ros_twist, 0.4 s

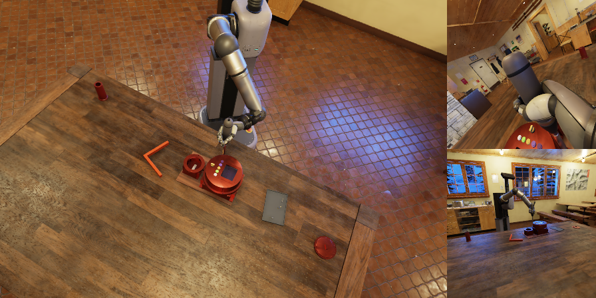R 603 -239 245, 88 -46 -14, -46 -89 -2, 0, tips 14 41 101, 17 46 104, 4 42 102, -10 43 102. Base. Camera 1157 -460 1168, -49 20 -85, 22 97 10

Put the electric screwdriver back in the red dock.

twist: {linear: {x: -0.128, y: -0.133, z: 0.003}, angular: {x: 0.02, y: 0.02, z: -0.32}}
gripper: {position: 0.000}
thumb: {thumb_x: -0.007, thumb_y: -0.013, thumb_z: 0.007}
index: {index_x: -0.001, index_y: 0.015, index_z: 0.009}
middle: {middle_x: 0.000, middle_y: 0.003, middle_z: 0.003}
ring: {ring_x: 0.000, ring_y: 0.005, ring_z: 0.001}
cmd_vel: {linear: {x: 0.000, y: 0.000}, angular: {z: 0.000}}
